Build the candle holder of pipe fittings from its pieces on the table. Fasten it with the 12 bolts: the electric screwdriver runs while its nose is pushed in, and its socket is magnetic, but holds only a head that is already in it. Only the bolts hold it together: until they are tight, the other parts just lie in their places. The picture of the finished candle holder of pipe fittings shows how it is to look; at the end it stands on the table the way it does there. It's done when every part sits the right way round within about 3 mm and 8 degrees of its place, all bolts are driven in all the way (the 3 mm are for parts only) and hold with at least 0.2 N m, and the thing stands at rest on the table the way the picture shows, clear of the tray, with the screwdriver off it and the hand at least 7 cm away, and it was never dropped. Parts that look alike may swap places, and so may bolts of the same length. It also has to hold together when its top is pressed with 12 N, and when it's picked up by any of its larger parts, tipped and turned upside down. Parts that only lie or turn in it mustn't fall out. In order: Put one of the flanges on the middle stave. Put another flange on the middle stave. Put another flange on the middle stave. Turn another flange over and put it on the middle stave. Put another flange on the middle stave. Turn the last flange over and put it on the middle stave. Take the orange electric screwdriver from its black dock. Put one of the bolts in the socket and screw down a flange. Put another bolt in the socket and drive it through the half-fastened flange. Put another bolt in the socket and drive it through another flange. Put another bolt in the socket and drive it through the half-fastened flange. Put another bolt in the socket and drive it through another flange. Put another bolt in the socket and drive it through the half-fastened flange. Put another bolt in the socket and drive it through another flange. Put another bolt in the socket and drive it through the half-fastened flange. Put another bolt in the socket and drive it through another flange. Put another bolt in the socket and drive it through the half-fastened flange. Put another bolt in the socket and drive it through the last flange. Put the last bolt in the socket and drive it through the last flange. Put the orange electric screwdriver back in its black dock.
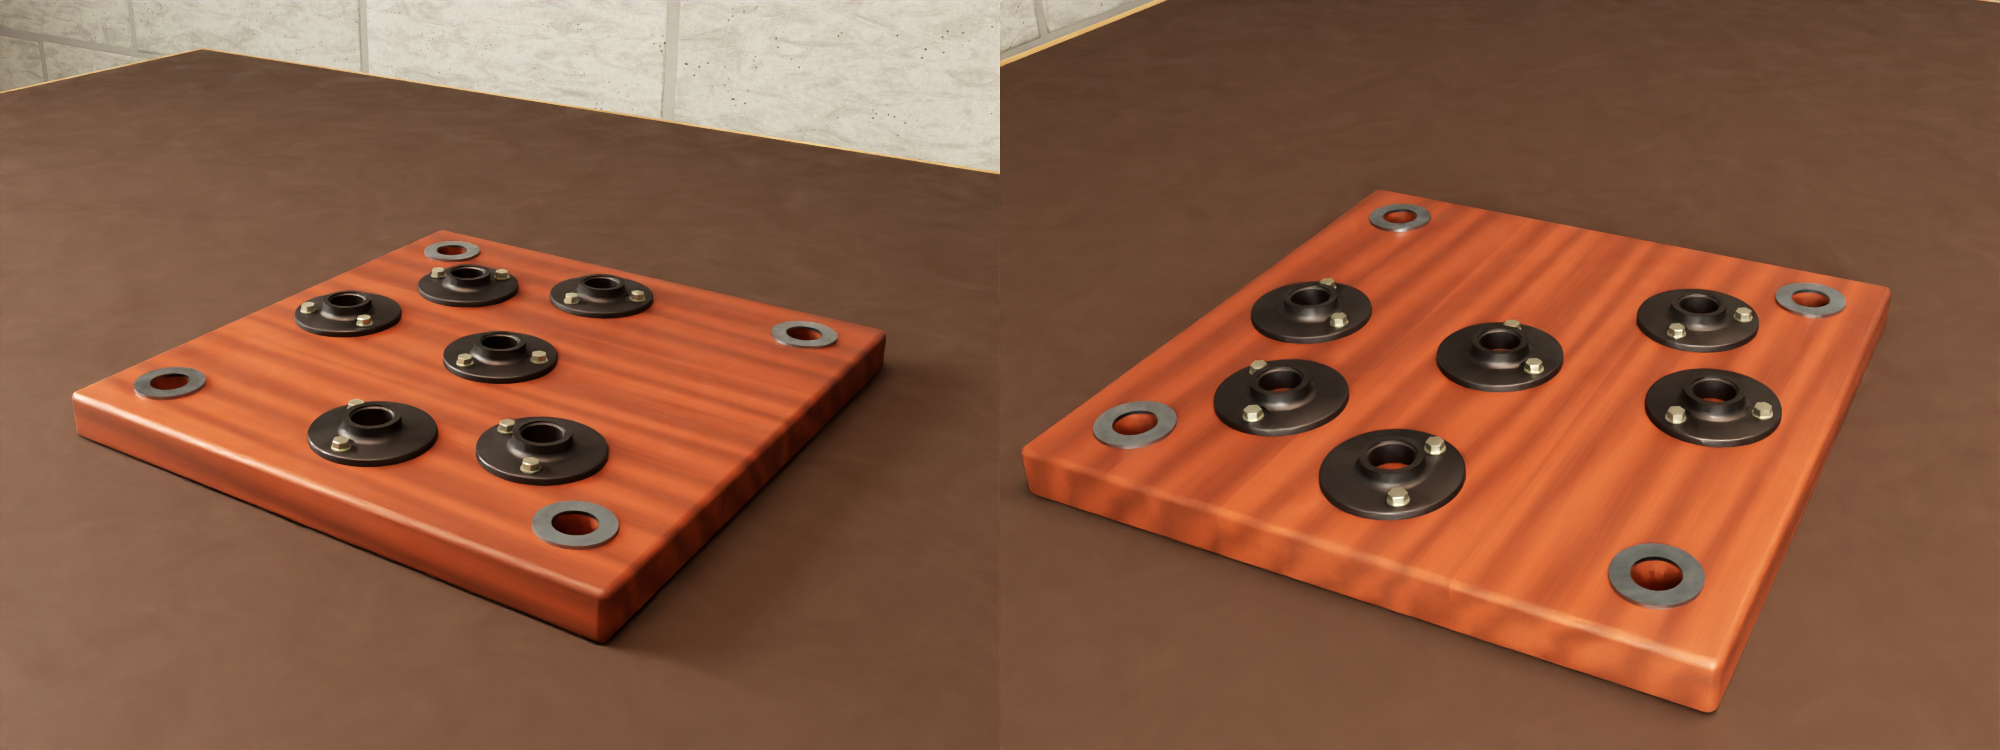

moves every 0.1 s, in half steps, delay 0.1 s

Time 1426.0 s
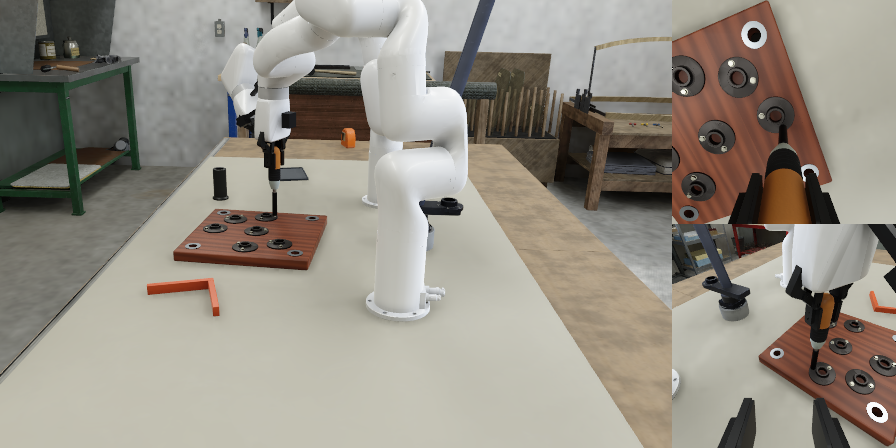C520 R452592676545547424413502450042e508509693 L460600631499600502548499588031e517508545

L503514496
hold
hold
L502514498
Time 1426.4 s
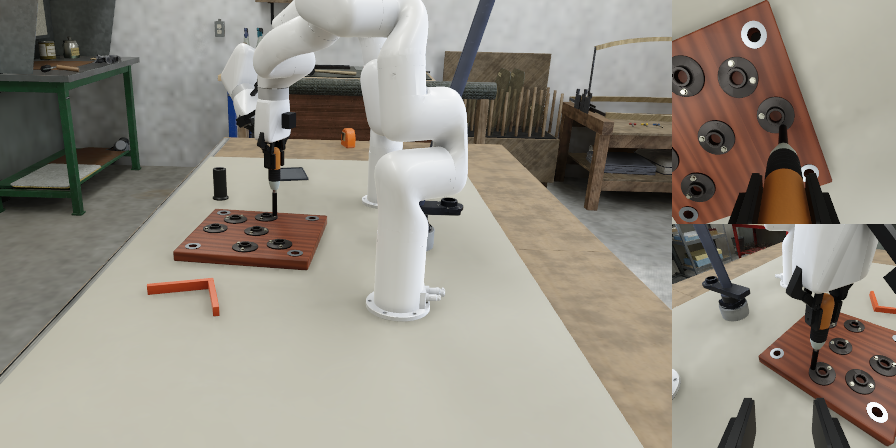C520 R452592676545547424413502450042e508509693 L460600631499600502548499588031e517508545

L502516498
hold
hold
hold
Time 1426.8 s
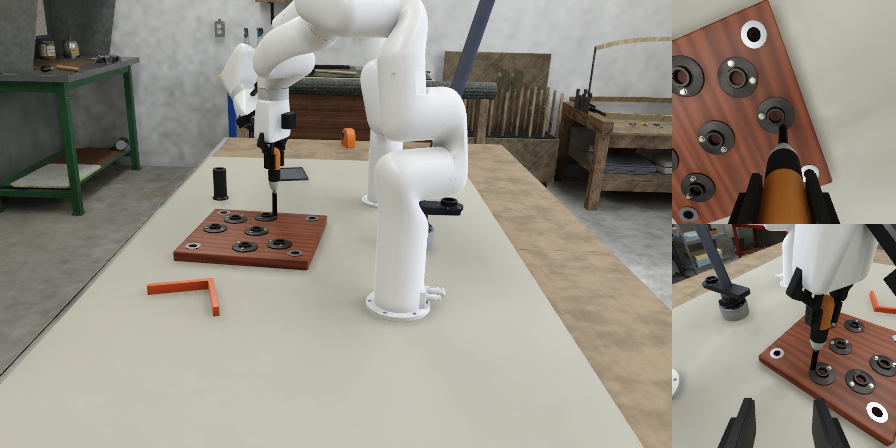C520 R452592676545547424413502450042e508509693 L460600631500600502548499588031e517508545

L501516496
hold
L503516496
hold
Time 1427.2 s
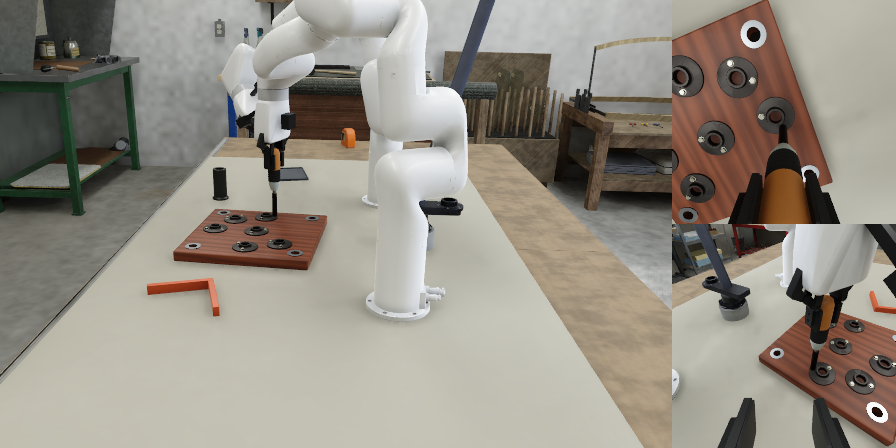C520 R452592676545547424413502450042e508509693 L460601631500600502548499588031e517508545

hold
hold
L502516498
hold
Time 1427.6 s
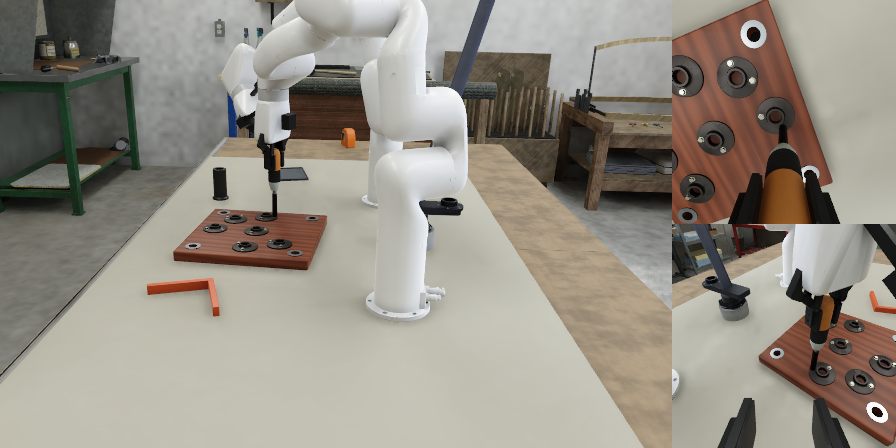C520 R452592676545547424413502450042e508509693 L460601631500600502548499588031e517508545

L501516496
hold
hold
hold
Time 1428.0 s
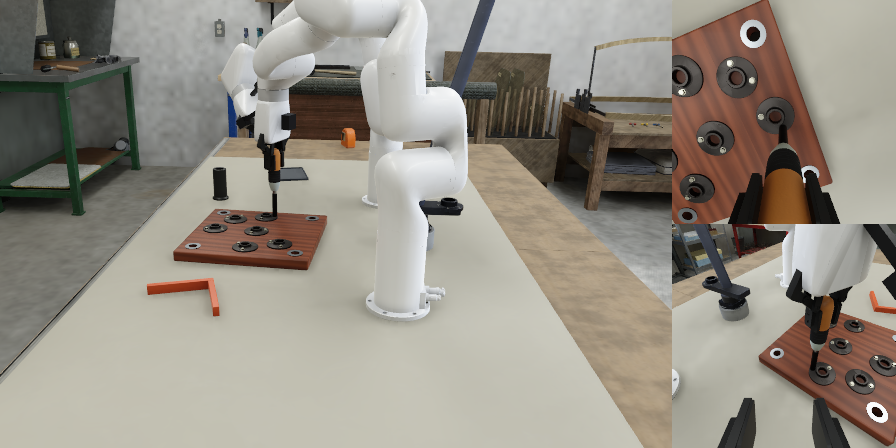C520 R452592676545547424413502450042e508509693 L460601631500600502548499588031e517508545

L501510496
L500502498
L500496498
L500494500
L500486500
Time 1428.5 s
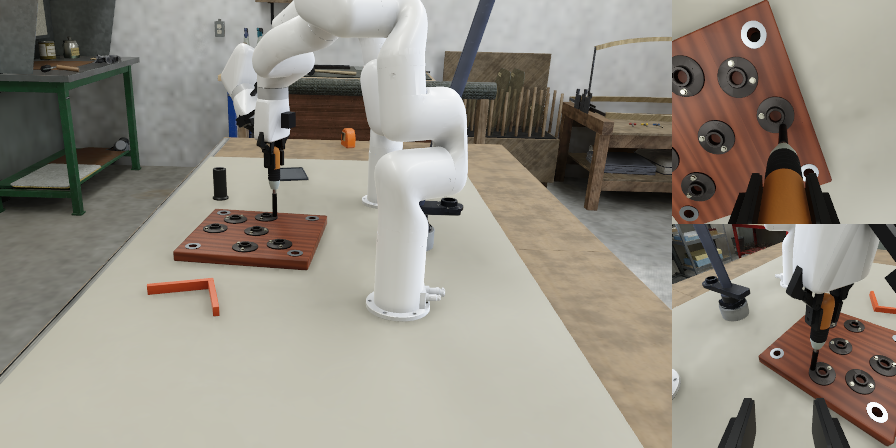C520 R452592676545547424413502450042e508509693 L460600631500600502548499588031e517508545

L500474502
L500466502
L500472500
L500478498
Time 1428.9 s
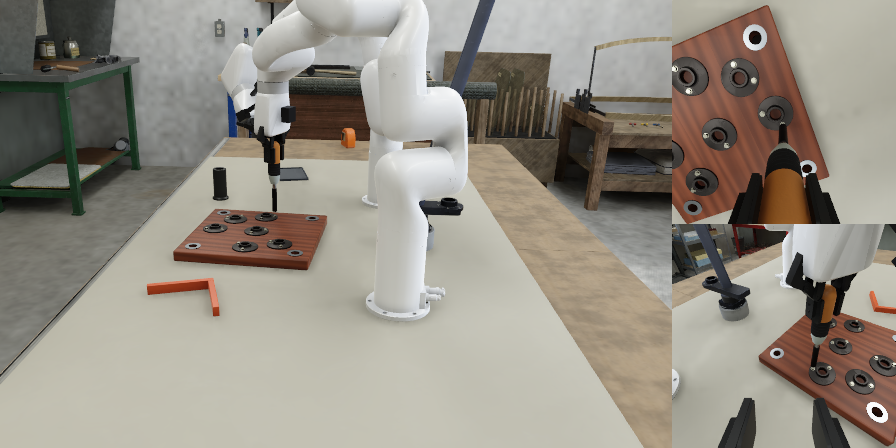C520 R452592676545547424413502450042e508509693 L460596631500600502548499588031e517508544

L498482500
L498488502
L500496500
hold
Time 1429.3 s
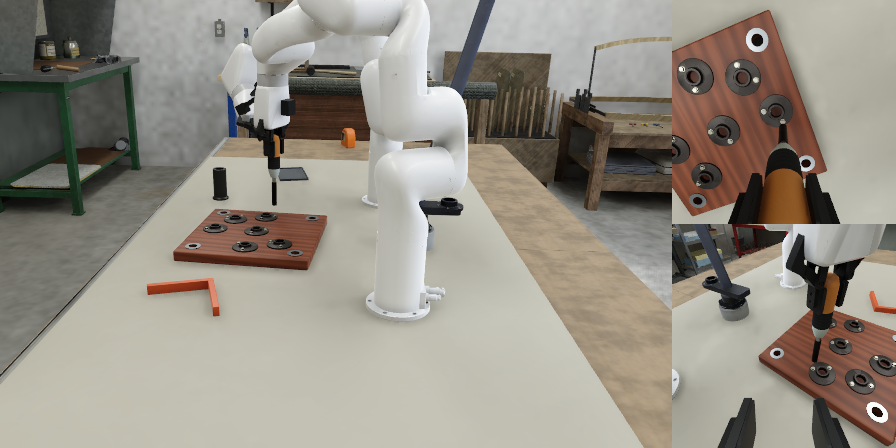C520 R452592676545547424413502450042e508509693 L460592631500600501548499588031e517507543

hold
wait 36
R500498496500502500518 L500494500
R495498491498506500500 L500482500
R487498477496510499500 L496470499500494500500
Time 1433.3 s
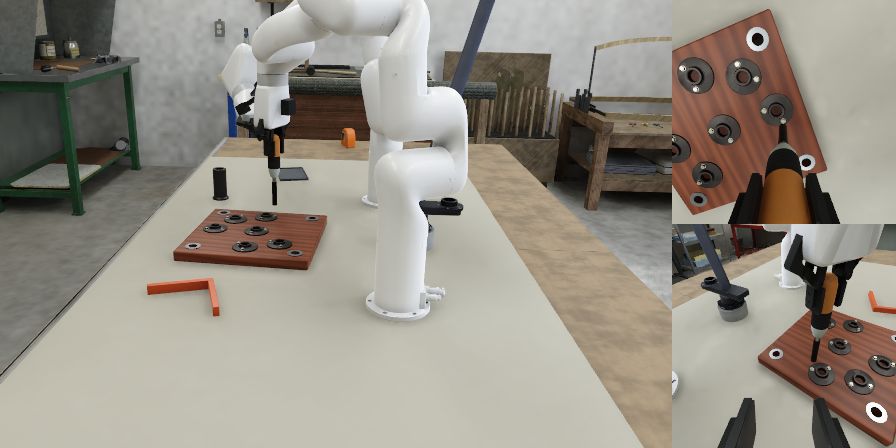C520 R451591675544547424413502451044e508508693 L460592631500600501548499588031e517507543

R479498460494518499500 L490460497500484500500
R473498445492526499500 L483464494500474500500
R468500437490532497500 L481474496500468500500
R465500432488534498500 L481486496500464500500
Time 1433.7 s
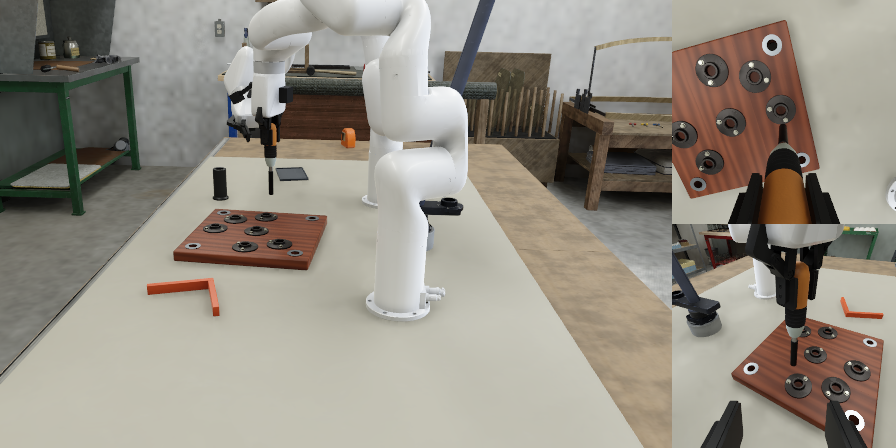C520 R446591666532542415406501465060e510508692 L457584630500600502534499594031e518507542

R461498426488536500500 L481492496500464500500
R459496431488536500500 L479494495500464500500
R464498440490532499500 L481498494500464500500e501504510
R472498455492526499500 L481500496500466500500
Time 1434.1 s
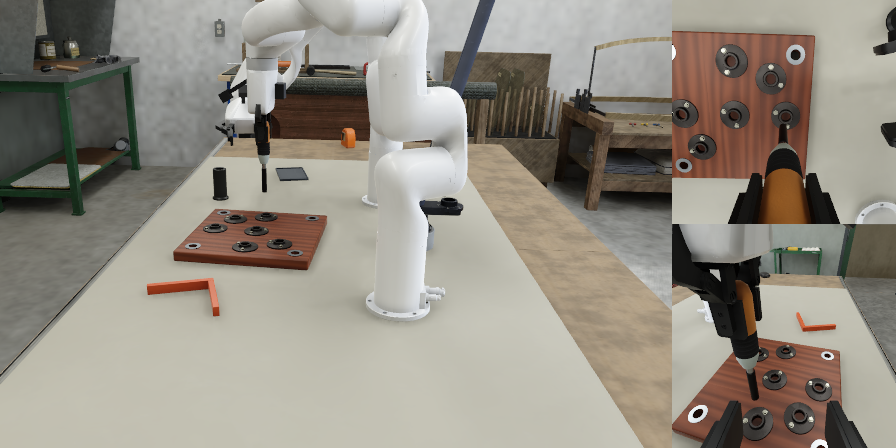C520 R438591651511533406401501489060e513506690 L453583629500600501507499600031e517507543

R482498466494518499500 L481498496500466502500
R490500483496510499500 L479500495500464500500
L479498495500464500500
L479500493498464500500
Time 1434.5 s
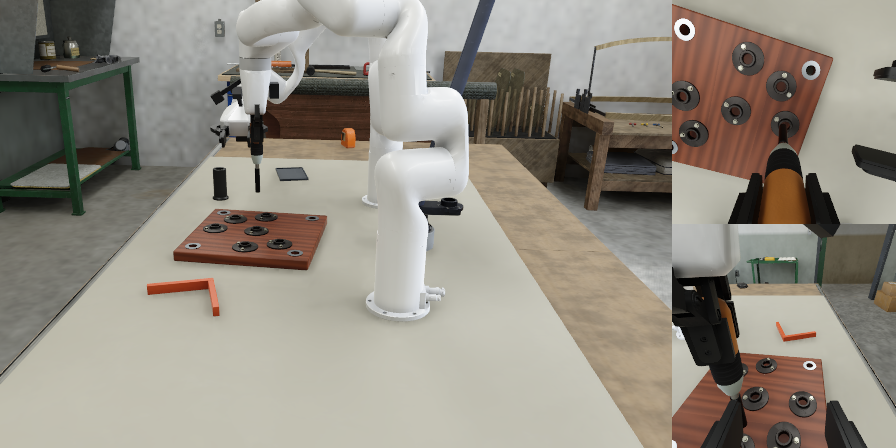C520 R434590645501529404400501500060e515506689 L449583628499600501480499598031e516508545

R500500500500502502500 L481500494500466500500
L481500494500464500500
L479500493500462500500
L479500495500464500500
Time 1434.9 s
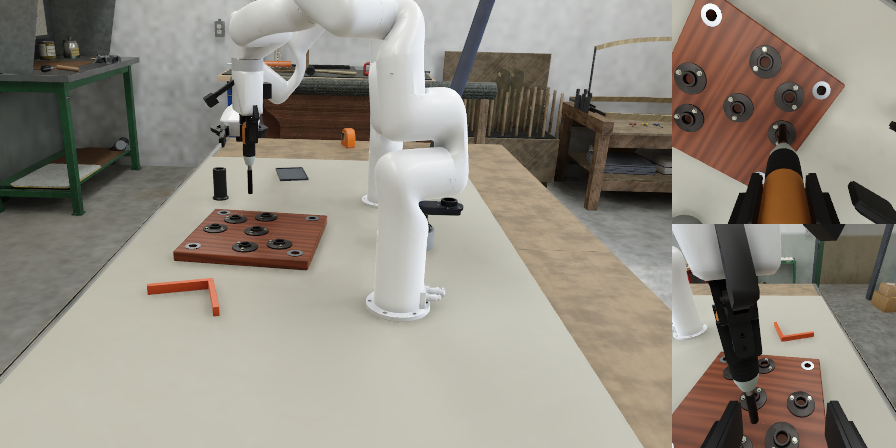C520 R434590645500530404400500500060e516505689 L445583627499600501454499589031e515509547

L479502495500464500500
L479500497500464500500
L481498496500466502500
L481500494500464500500
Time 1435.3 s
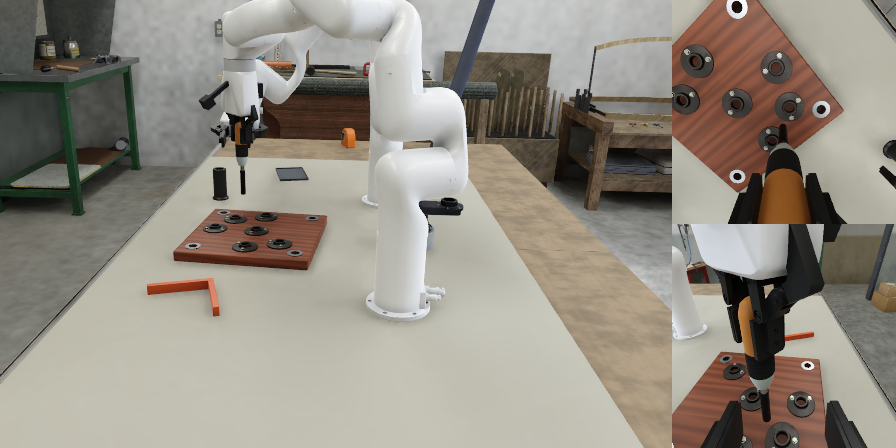C520 R434590645500530404400500500060e516505689 L440584626499600500431499572031e514510548

L481500494500464500500
L481498496500466500500
L481498496500466500500
L483500496500470500500
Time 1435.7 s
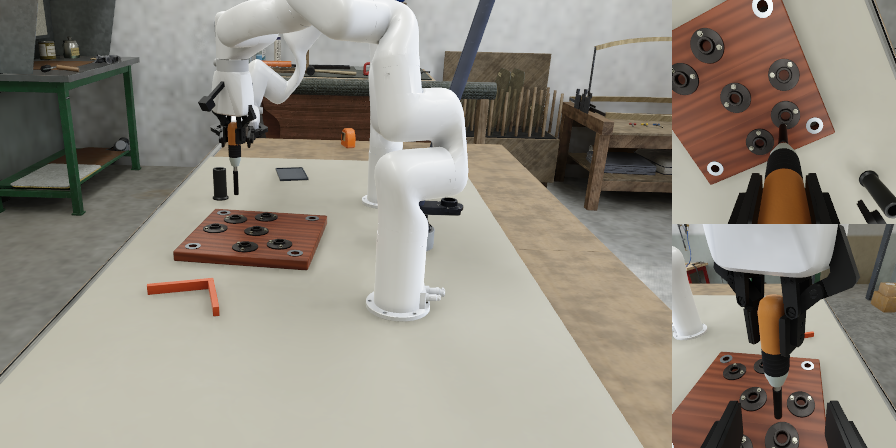C520 R434590645500530404400500500060e516505689 L436584625499600500414499551031e512511550

L488500498500480500500
L494498501500490500500
L498500498500496500500
hold
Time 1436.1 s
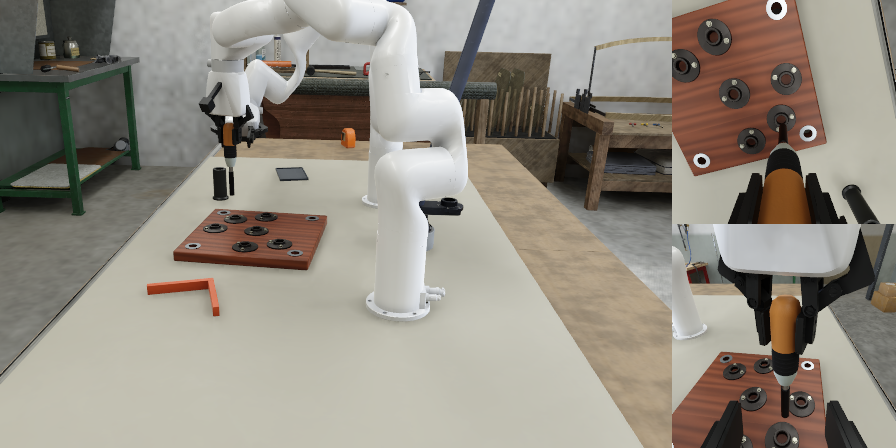C520 R434590645500530404400500500060e516505689 L434584624499600500408499538031e511512551

hold
hold
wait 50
R499502492
R500504480
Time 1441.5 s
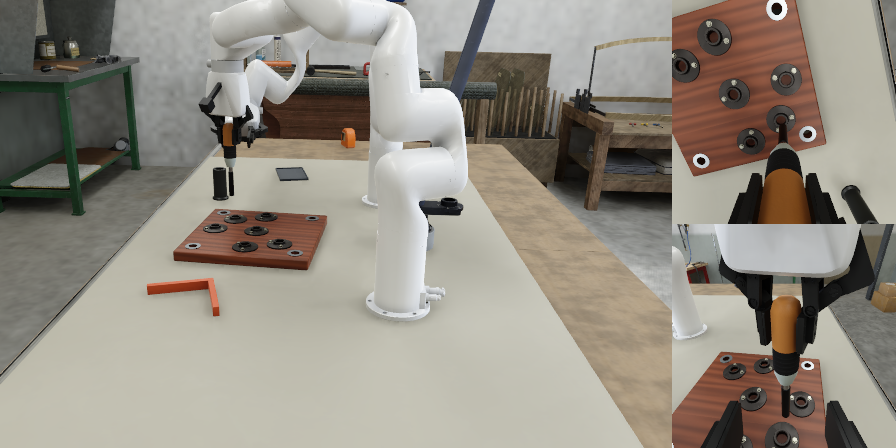C520 R434590645500530404400500501060e516505689 L433584624499600500408499538031e511512551

R499510462
R498514448502500498500
R499510442
R497504446
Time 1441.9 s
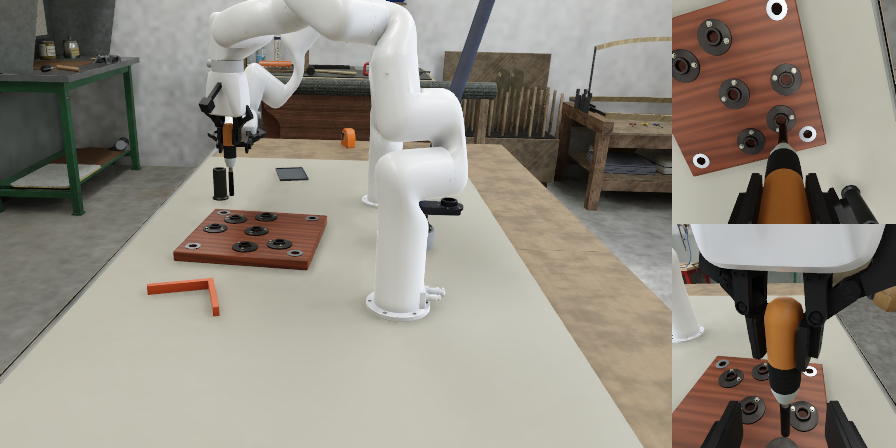C520 R434593635501530405400502500060e515506687 L433584624499600500408499538031e511512551

R498502454
R501498458
R500498472
R500498480
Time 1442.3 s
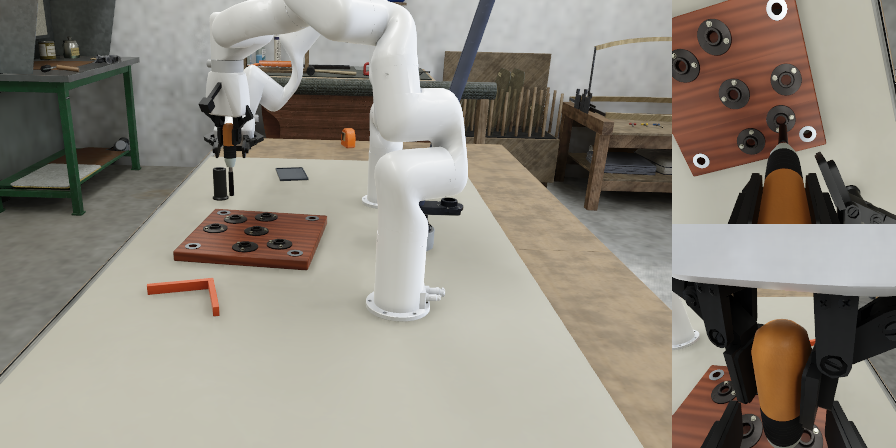C520 R433593626500530405400502500060e514506685 L433584624499600500408499538031e511512551

R500500488
hold
hold
R500500502500500500460
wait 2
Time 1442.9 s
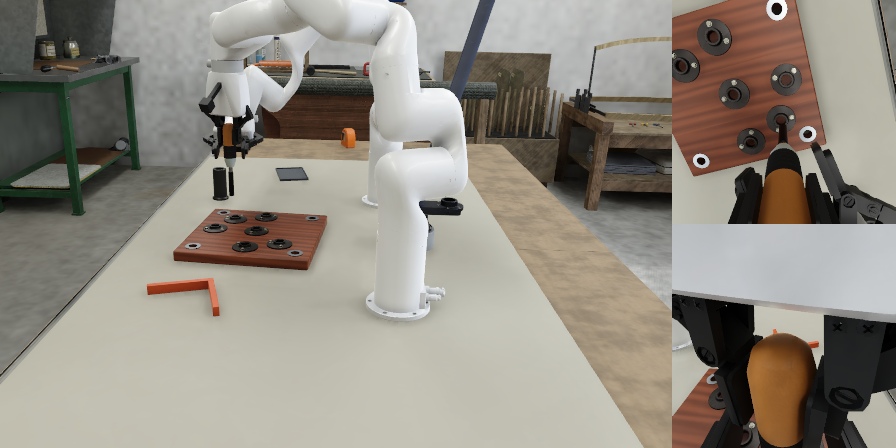C520 R433593623500530405400501500060e515506685 L433584624499600500408499538031e511512551

hold
hold
hold
L500498500
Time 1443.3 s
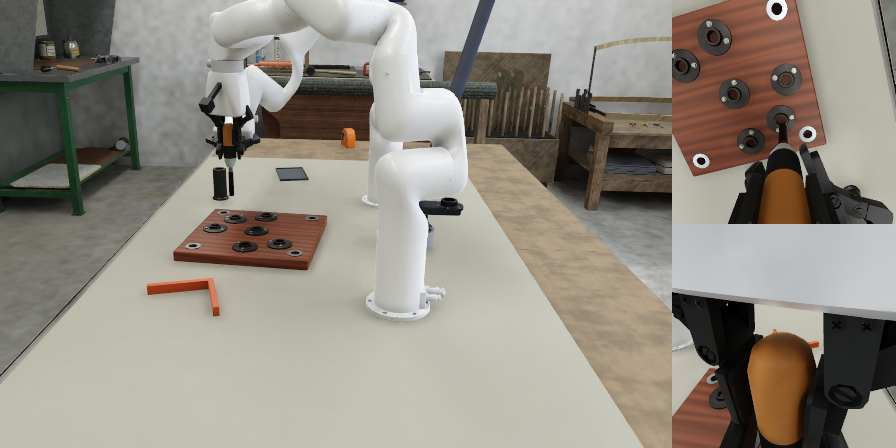C520 R433593624500530405400501500036e515506685 L434584624499600500408499538031e511512551

L500498500500498500500
hold
hold
hold
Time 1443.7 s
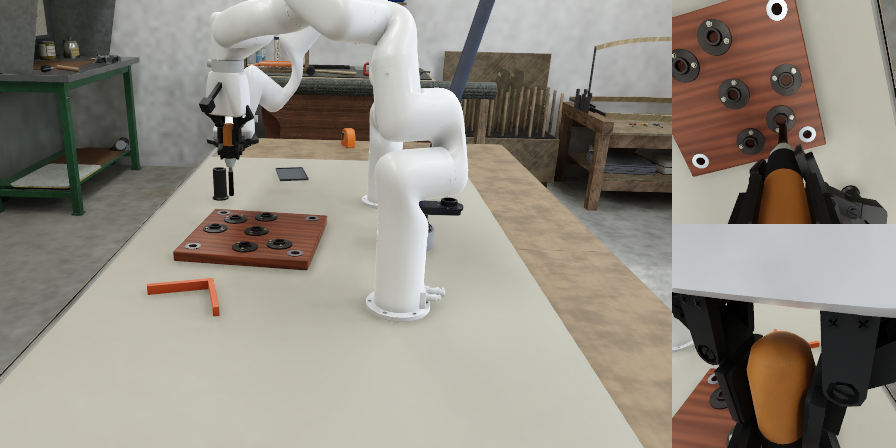C520 R433593624501530405400502500031e514506685 L434584624499600500408499538031e511512551

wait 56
L500500500500500500529
hold
hold
hold
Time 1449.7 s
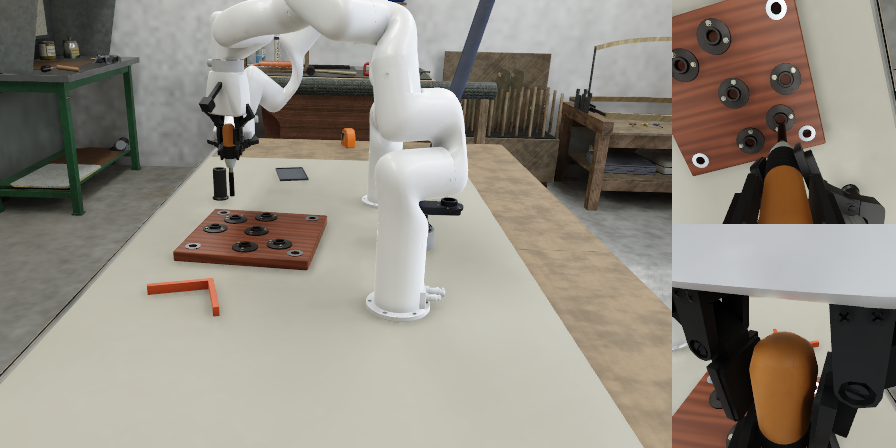C520 R433593624500530405400502500031e515506685 L434584624499600500408499538041e511512551

hold
hold
L500496500
L500486500
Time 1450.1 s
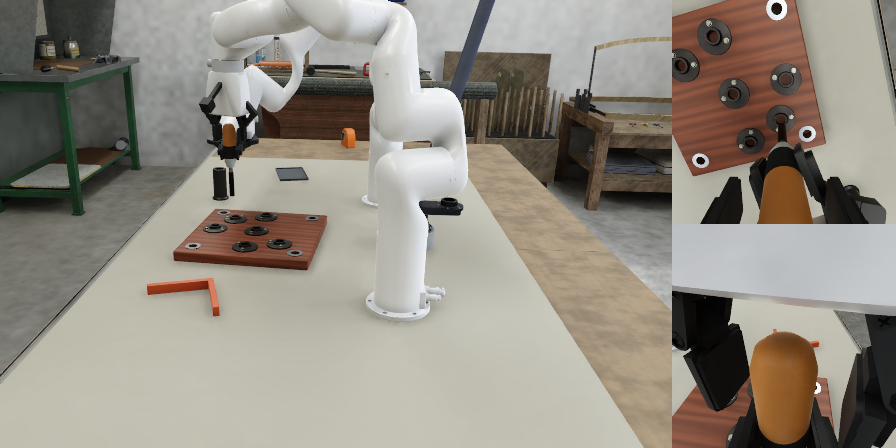C520 R433593623500530405400501500031e515506685 L434584624499600500408499538060e511512551

L498468500
L498448500
L501430496
L504418487
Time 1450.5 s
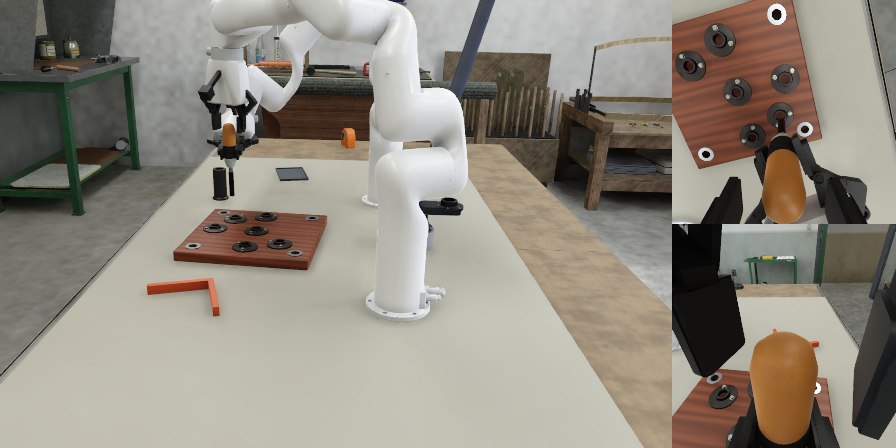C520 R433593624500530405400501500031e515506685 L434575624499600500408499538060e511511551

L506422467
L510448436
R499498504 L511474412
R496494515 L510482406
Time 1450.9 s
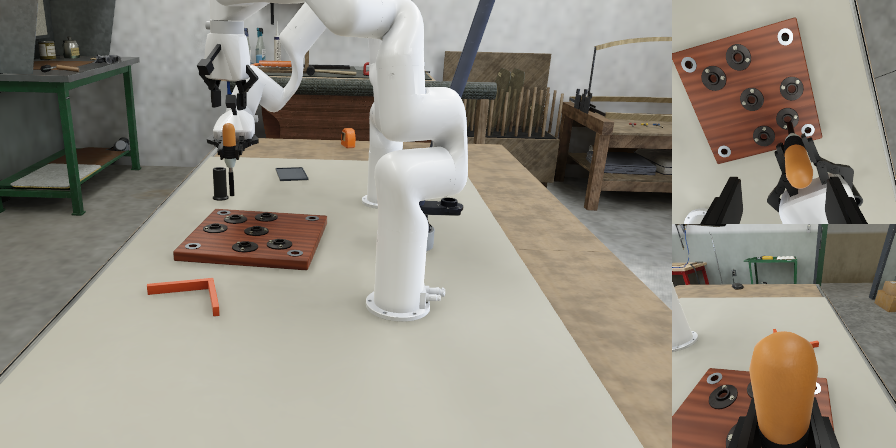C520 R433593624500530405400501500031e515506685 L435562614498600500408499538060e514508544

R490490535 L511484410
R483484561 L510488422
R477480577 L509490442
R475478588 L505492463
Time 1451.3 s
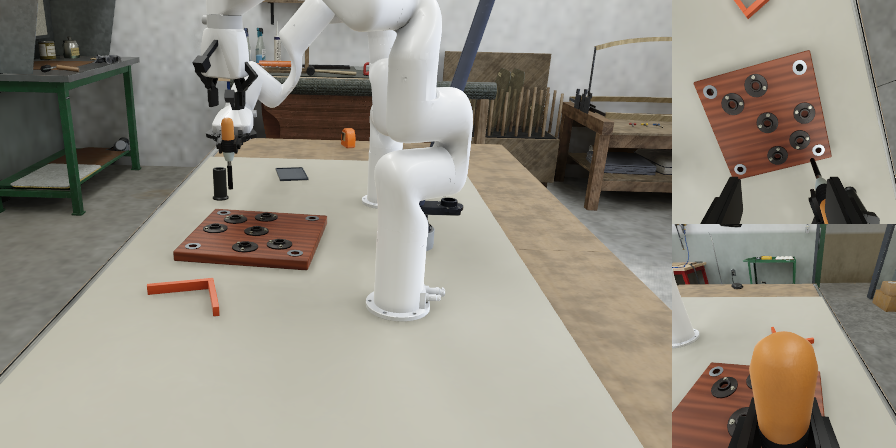C520 R431590633500530405400501501031e515506686 L437558596498600501408498538060e520504530

R473478594498500500500 L501496478
R472478596 L501498492
R470478598
R470478600
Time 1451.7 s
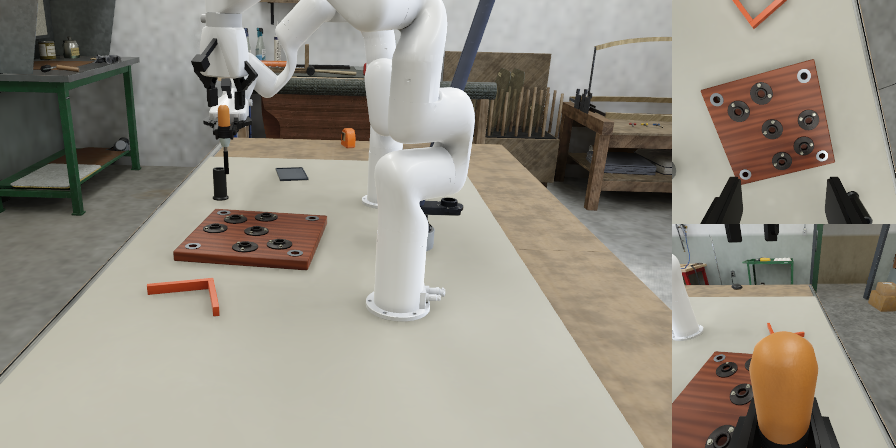C520 R425585654500530405400501501031e511507690 L438558591499600500408499538060e522503526

R472478596
R472478596
R471480594
R473488588
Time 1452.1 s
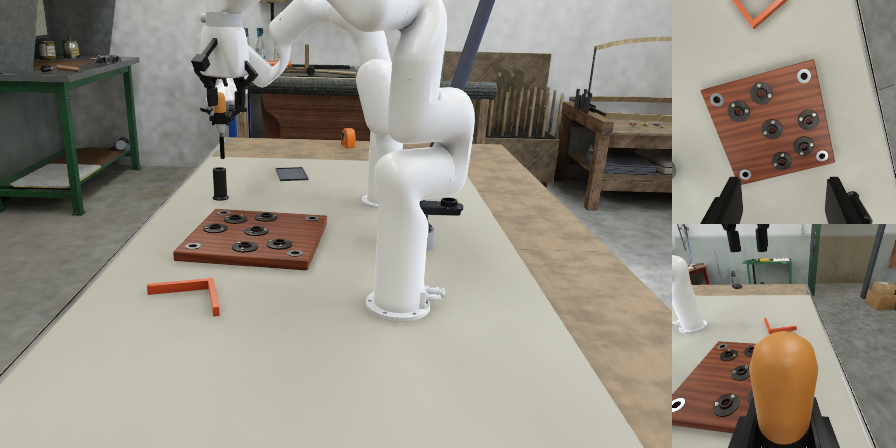C520 R419581676499530405400501501031e504510696 L438557592499600500408499538060e522503526

R475506576
R486534550
R494556519
R497562504
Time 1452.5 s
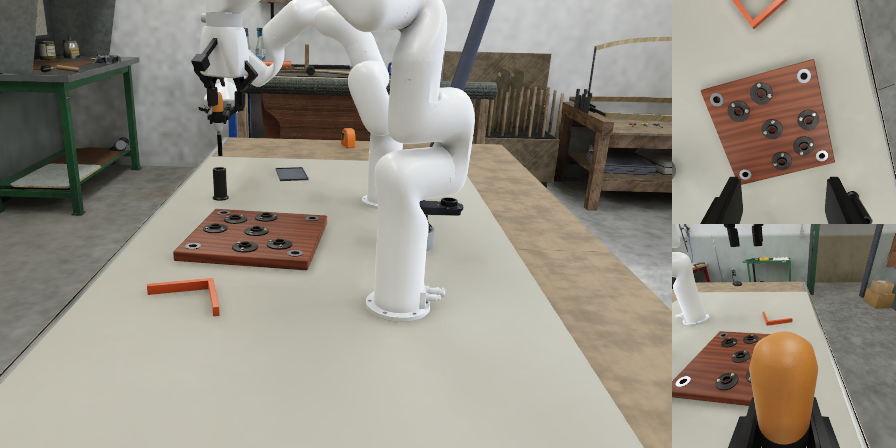C520 R415585690500530404400501500031e495517702 L438557592499600500408499538060e522503526

R496564502
R498564498
R498566498
R500564500
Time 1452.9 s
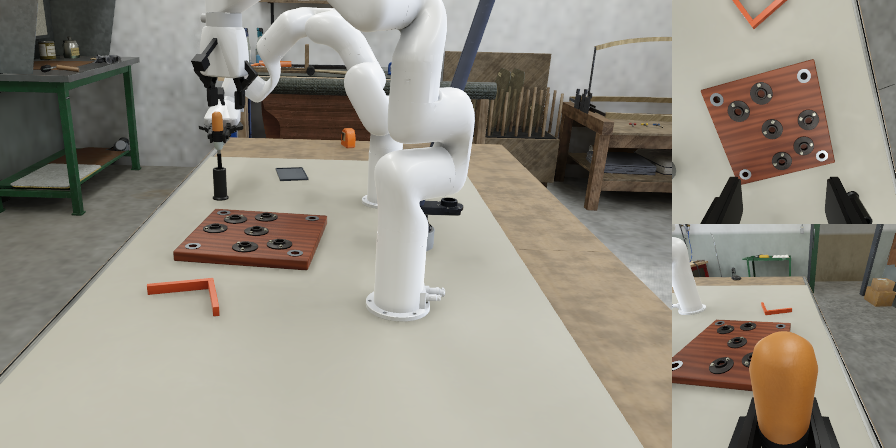C520 R414599690500529404400501500031e490522705 L438557592499600500408499538060e522503526

R500554500
R500542500
R500524500
R500510502
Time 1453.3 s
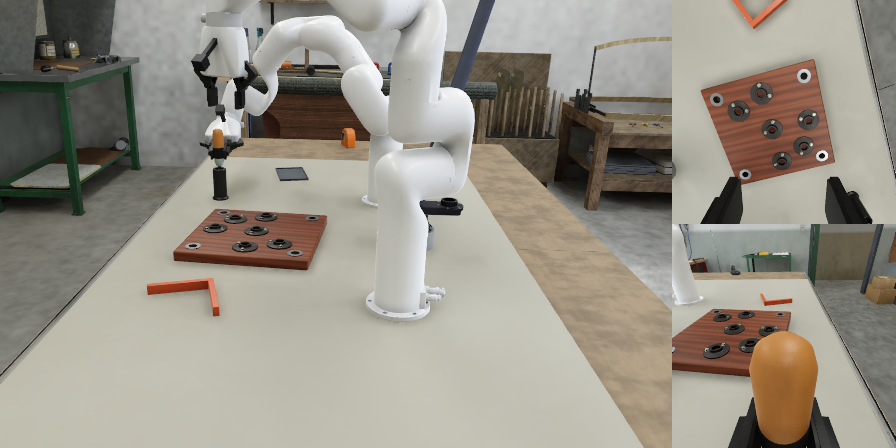C520 R414610690500529404400501500031e485526706 L438557592499600500408499538060e522503526

R500502500
hold
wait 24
R500502500
R498506500
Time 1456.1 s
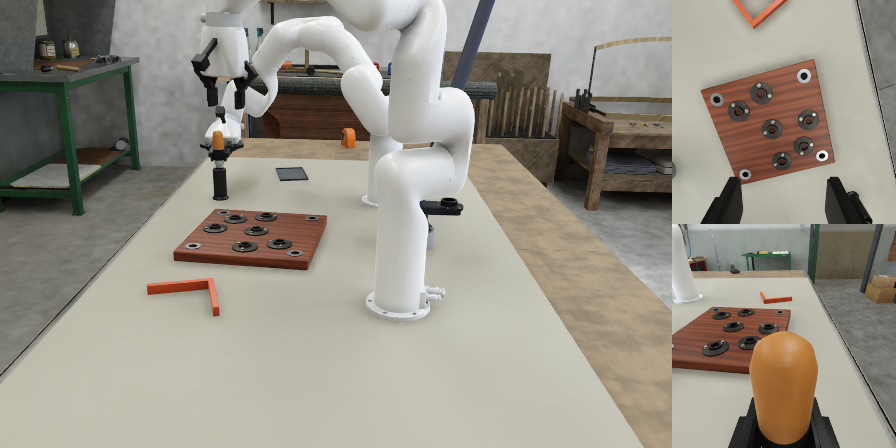C520 R414611690500530404400501500031e484527706 L438557592499600500408499538060e522503526

R498508500
R500508500
R500510500
R500512500
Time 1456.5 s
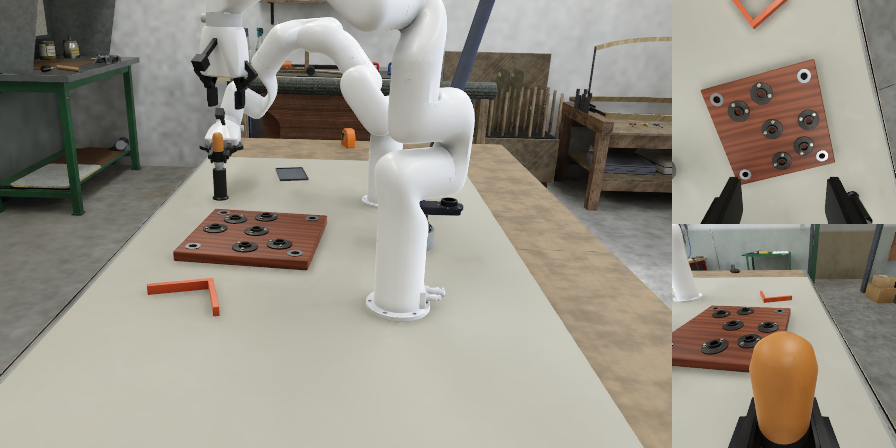C520 R414613690500530404400501500031e484528707 L438557592499600500408499538060e522503526

R500510500
R500506502500500500500
hold
R500506502
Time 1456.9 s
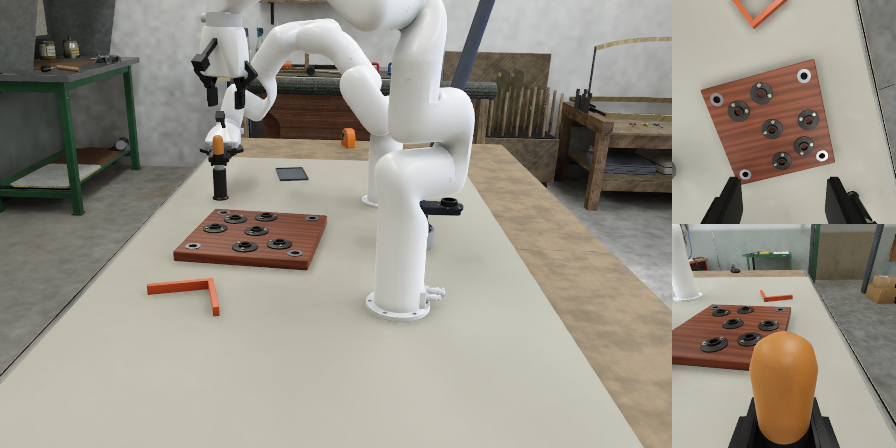C520 R414614690500529404400501500031e483529707 L438557592499600500408499538060e522503526

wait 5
R500506502500500500529
hold
hold
R500502500
hold
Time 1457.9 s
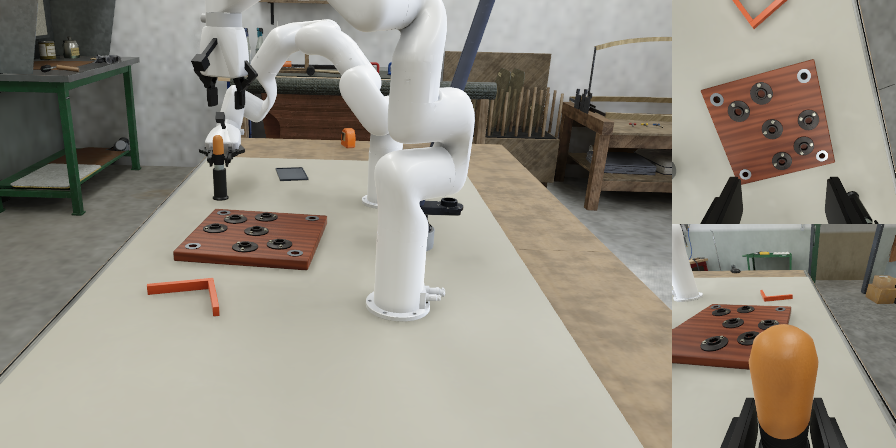C520 R414615690500529404400501500044e482529707 L438557592499600500408499538060e522503526

hold
R500500502
R499498508
R500498520
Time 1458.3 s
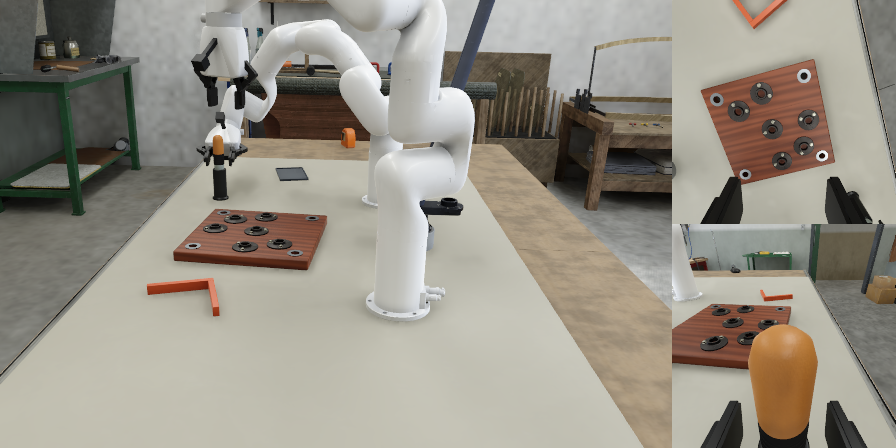C520 R414615690500529404400501500060e482529707 L438557592499600500408499538060e522503526

R503496540
R503494556
R500490564
R501492556
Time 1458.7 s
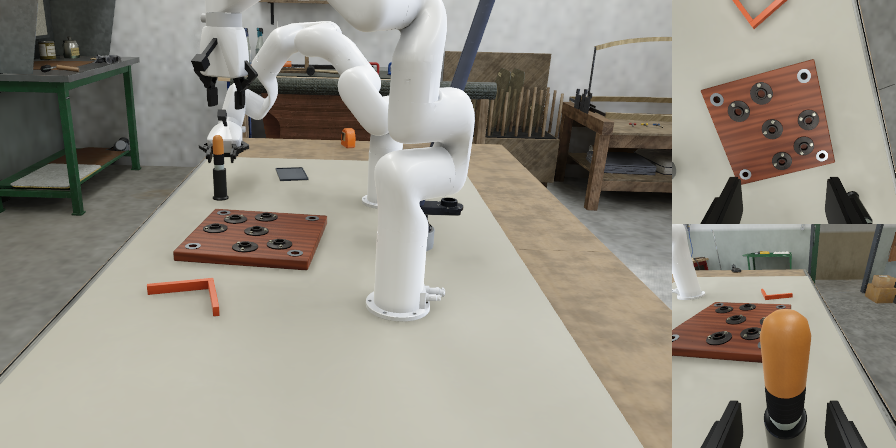C520 R414614698500529404400501500060e482531711 L438557592499600500408499538060e522503526

R501494544
R501496528
R501498512500500500500
hold
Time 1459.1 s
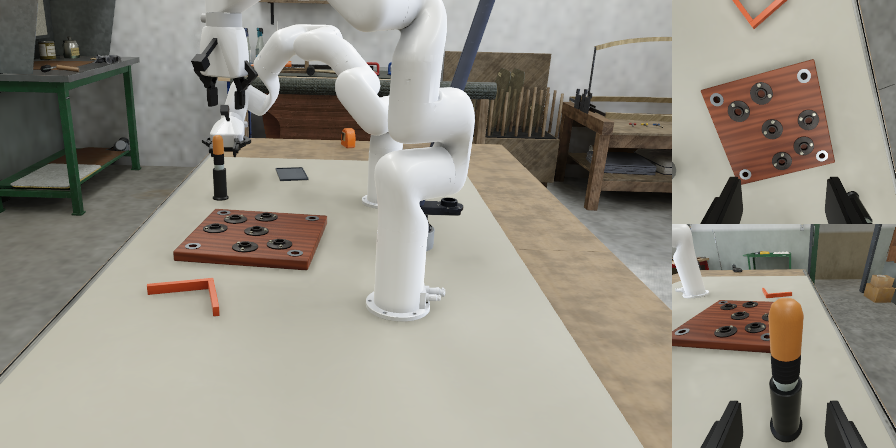C520 R414612708500529404400501500060e482534715 L438557592499600500408499538060e522503526

hold
hold
hold
hold
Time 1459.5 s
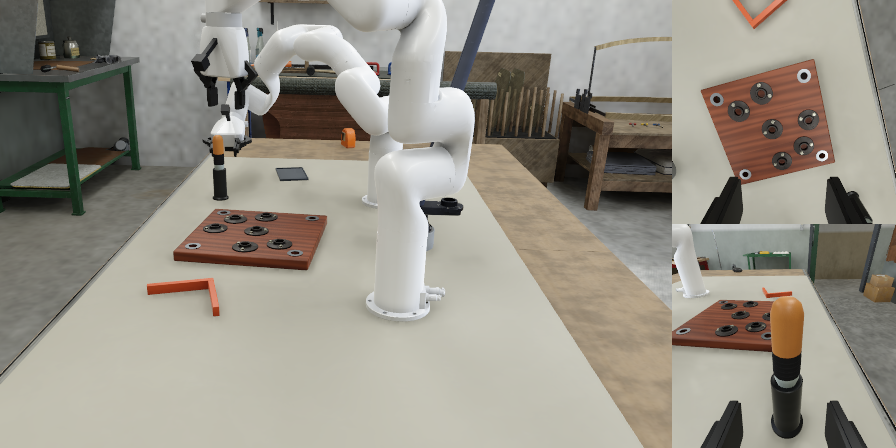C520 R415612709500529404400501500060e482534715 L438557592499600500408499538060e522503526

hold
hold
hold
hold
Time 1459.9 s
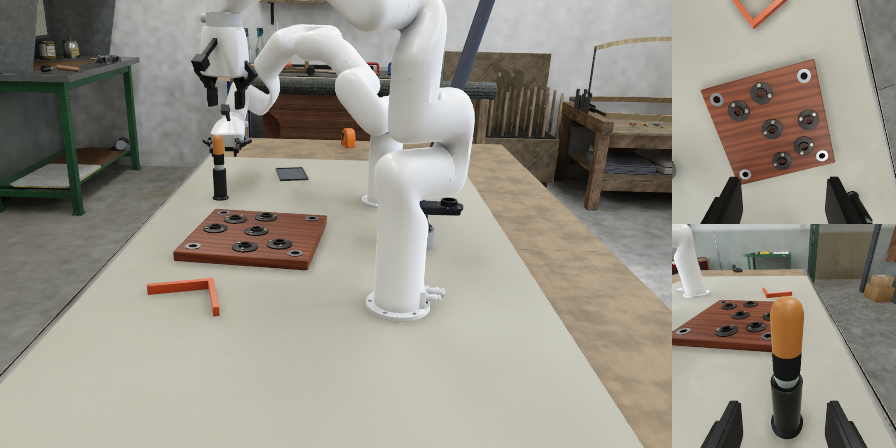C520 R415612708500529404400501500060e482534715 L438557592499600500408499538060e522503526

hold
hold
hold
hold
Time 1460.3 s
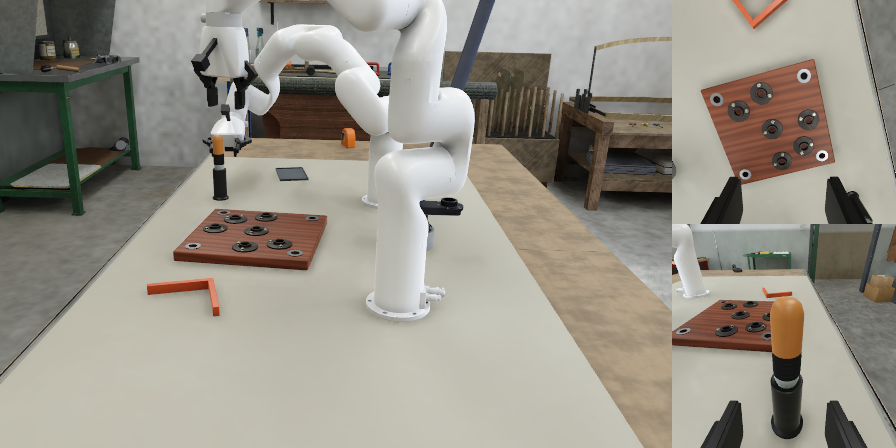C520 R415612708500529404400501500060e482534715 L438557592499600500408499538060e522503526

done
